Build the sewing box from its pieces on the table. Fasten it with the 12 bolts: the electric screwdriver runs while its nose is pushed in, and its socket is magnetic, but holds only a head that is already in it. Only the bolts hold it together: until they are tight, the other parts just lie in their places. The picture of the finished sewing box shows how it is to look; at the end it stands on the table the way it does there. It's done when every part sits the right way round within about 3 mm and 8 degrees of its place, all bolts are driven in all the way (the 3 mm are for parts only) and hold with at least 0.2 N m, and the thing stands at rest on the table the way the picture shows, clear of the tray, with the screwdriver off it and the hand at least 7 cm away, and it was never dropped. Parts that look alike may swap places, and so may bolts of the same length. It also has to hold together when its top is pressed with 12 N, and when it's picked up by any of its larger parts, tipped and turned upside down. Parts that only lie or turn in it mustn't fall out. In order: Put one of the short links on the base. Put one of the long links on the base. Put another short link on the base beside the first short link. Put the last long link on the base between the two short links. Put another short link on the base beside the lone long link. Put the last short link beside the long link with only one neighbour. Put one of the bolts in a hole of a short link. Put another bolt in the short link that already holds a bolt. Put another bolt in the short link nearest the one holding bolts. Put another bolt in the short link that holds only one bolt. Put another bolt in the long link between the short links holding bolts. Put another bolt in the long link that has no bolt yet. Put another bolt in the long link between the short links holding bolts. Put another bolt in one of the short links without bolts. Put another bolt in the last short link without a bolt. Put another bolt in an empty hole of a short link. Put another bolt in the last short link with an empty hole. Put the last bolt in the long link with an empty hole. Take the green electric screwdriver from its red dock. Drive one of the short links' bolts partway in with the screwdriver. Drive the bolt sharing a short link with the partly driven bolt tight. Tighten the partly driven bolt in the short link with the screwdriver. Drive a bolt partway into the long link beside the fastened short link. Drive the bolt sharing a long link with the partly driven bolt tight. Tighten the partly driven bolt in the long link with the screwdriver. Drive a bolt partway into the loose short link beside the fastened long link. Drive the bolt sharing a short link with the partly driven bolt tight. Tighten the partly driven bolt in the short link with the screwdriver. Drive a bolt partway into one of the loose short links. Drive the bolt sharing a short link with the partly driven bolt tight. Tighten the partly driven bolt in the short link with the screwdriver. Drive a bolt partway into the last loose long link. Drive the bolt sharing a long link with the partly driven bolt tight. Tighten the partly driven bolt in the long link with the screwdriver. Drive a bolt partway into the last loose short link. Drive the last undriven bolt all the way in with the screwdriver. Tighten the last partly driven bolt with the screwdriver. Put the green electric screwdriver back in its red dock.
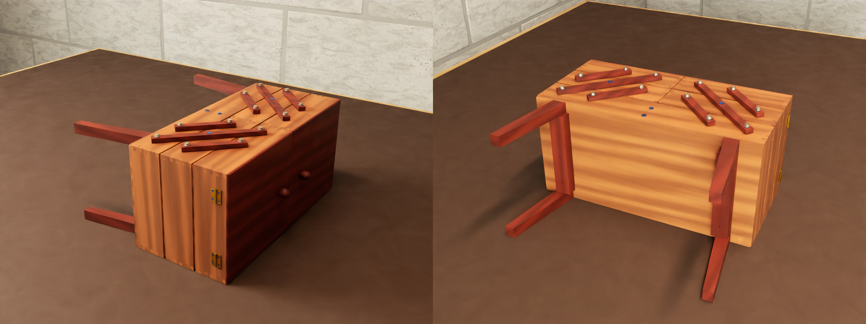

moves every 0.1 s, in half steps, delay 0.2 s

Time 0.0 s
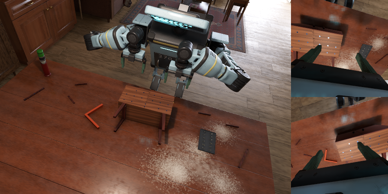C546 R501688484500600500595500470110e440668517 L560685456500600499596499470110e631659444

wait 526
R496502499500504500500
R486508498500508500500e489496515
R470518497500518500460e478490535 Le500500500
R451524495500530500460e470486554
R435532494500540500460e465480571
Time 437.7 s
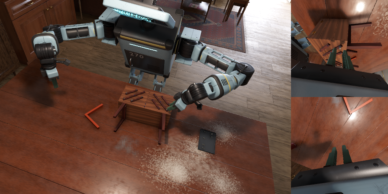C546 R400698450500600501551501414018e382665522 L555708434455586526449500414020e644662460

L559498485467550525500
L562504484465550525500
L562508484463550524500
L561514488463552524500
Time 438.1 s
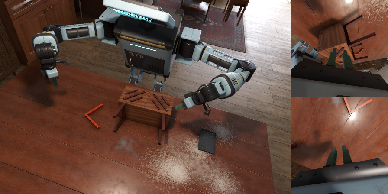C546 R400698450500600501551501414018e382665522 L566705431450583524426473439020e650663468

L558524489463552524500
L556532488462550521500
L556538488459548523500
L556540488457548522500
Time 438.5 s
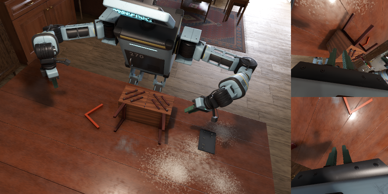C546 R400698450500600501551501414018e382665522 L579709429444580522417447481020e656664477

L554540488458548520500
L554542488458548520500
L554544488455548522500
L554544488453548521500
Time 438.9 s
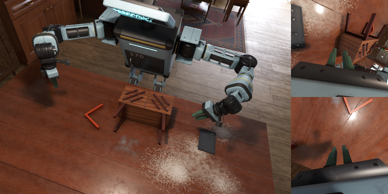C546 R400698450500600501551501414018e382665522 L591718426439577519428436528020e658664483

L554542490454546519500
L554540490454546519500
L554540490452544518500
L552538487450544518500
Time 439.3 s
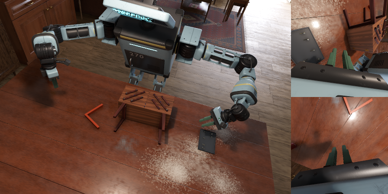C546 R400698450500600501551501414018e382665522 L603727424433573517456443569020e659665486

L552540489450544518500
L549540490450542518500
L547540492455538517500
L540540492460532513500
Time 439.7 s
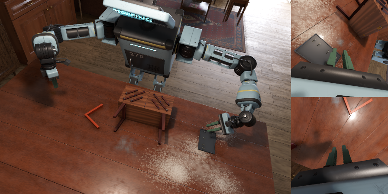C546 R400698450500600501551501414018e382665522 L615736422428568514490470595020e659666484

L532538493468524509500
L520534496479518506500
L509526497489510503500
L503518499e493500487
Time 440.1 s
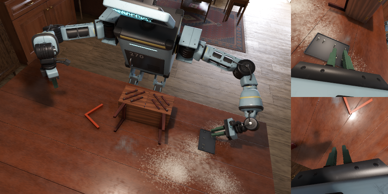C546 R400698450500600501551501414018e382665522 L623744420425565512513496599020e657669480

L500510500
hold
hold
hold
